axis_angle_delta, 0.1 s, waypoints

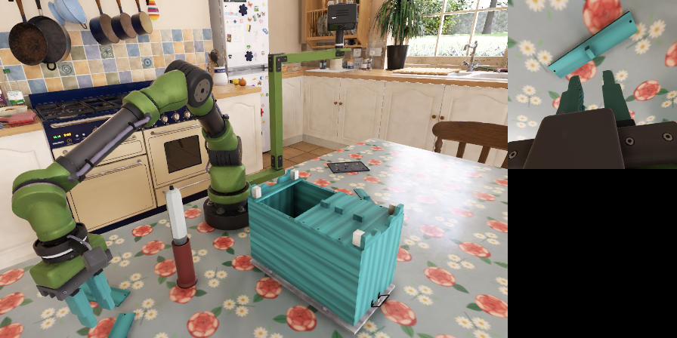R 249 -419 100, 9 9 -99, -52 86 3, 26. Camera 718 -415 500, -75 53 -39, 59 80 -5

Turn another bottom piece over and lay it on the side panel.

position: 0.0 0.1 -2.9; rotation: -0.29 0.17 0.94 22.3
